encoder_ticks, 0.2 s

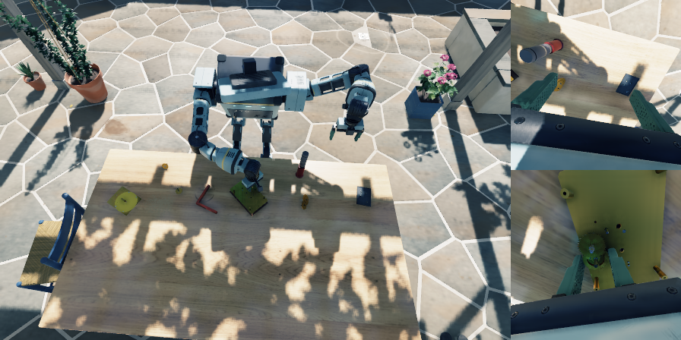R joints 113 3 -91 75 -97 87 -152, 529 40 820, -1 0 -100, 69 -72 0, 37. L joints 33 116 18 102 120 -103 19, 383 476 1117, 0 0 -100, 0 100 0, 110. Torso joints 359. Base. Camera 1211 91 2187, -50 -3 -86, -6 100 0
3339,2085,1012,2898,946,3040,319,37,2426,3364,2248,3210,3414,880,2264,110,359,0,0,2048

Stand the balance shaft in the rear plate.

3333,2085,1009,2896,941,3034,318,27,2426,3364,2248,3210,3414,880,2264,110,359,0,0,2048
